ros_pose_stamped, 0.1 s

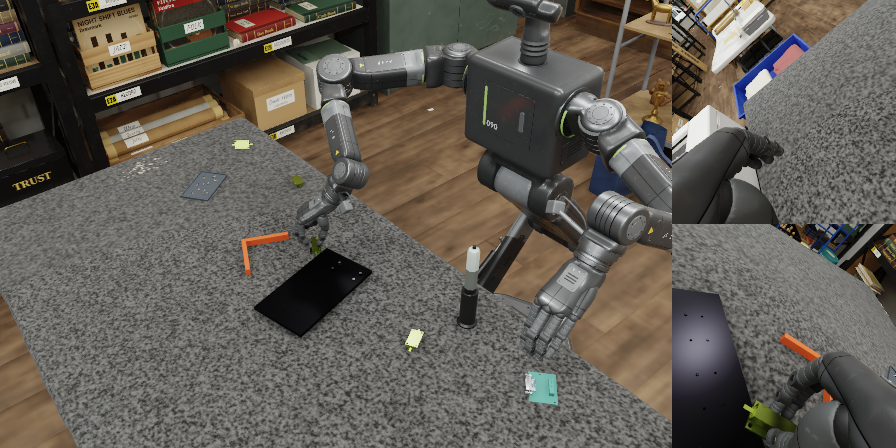R 528 -217 82, 0 0 -100, 83 -56 0, 11, tips 14 34 125, 23 58 125, 6 62 127, -10 43 56, -22 42 51. L 510 480 315, -1 0 -100, -100 0 1, 96, tips 15 12 123, 21 -106 124, 4 -106 125, -13 -107 122, -28 -104 102. Base. Camera 1225 895 1155, -45 -65 -61, -80 60 -5
right_pose: {position: {x: 0.5280, y: -0.2171, z: 0.0822}, orientation: {x: 0.883, y: 0.470, z: -0.002, w: 0.001}}
right_gripper: {position: 0.0114}
right_thumb: {thumb_x: 0.0141, thumb_y: 0.0336, thumb_z: 0.1247}
right_index: {index_x: 0.0231, index_y: 0.0577, index_z: 0.1250}
right_middle: {middle_x: 0.0064, middle_y: 0.0624, middle_z: 0.1269}
right_ring: {ring_x: -0.0101, ring_y: 0.0427, ring_z: 0.0557}
right_little: {little_x: -0.0218, little_y: 0.0418, little_z: 0.0509}
left_pose: {position: {x: 0.5096, y: 0.4796, z: 0.3148}, orientation: {x: 0.707, y: -0.708, z: -0.002, w: 0.003}}
left_gripper: {position: 0.0960}
left_thumb: {thumb_x: 0.0150, thumb_y: 0.0120, thumb_z: 0.1231}
left_index: {index_x: 0.0211, index_y: -0.1057, index_z: 0.1242}
left_middle: {middle_x: 0.0040, middle_y: -0.1062, middle_z: 0.1253}
left_ring: {ring_x: -0.0125, ring_y: -0.1069, ring_z: 0.1215}
left_little: {little_x: -0.0282, little_y: -0.1044, little_z: 0.1022}
base: {forward: 0.0000, left: 0.0000, turn_left: 0.000}

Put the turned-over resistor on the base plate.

right_pose: {position: {x: 0.5393, y: -0.2063, z: 0.0819}, orientation: {x: 0.920, y: 0.392, z: -0.001, w: 0.003}}
right_gripper: {position: 0.0000}
right_thumb: {thumb_x: 0.0164, thumb_y: 0.0514, thumb_z: 0.1187}
right_index: {index_x: 0.0222, index_y: 0.0519, index_z: 0.1230}
right_middle: {middle_x: 0.0060, middle_y: 0.0509, middle_z: 0.1216}
right_ring: {ring_x: -0.0102, ring_y: 0.0429, ring_z: 0.0553}
right_little: {little_x: -0.0214, little_y: 0.0418, little_z: 0.0509}
left_pose: {position: {x: 0.5092, y: 0.4794, z: 0.3151}, orientation: {x: 0.707, y: -0.708, z: -0.002, w: 0.003}}
base: {forward: 0.0000, left: -0.0002, turn_left: 0.000}
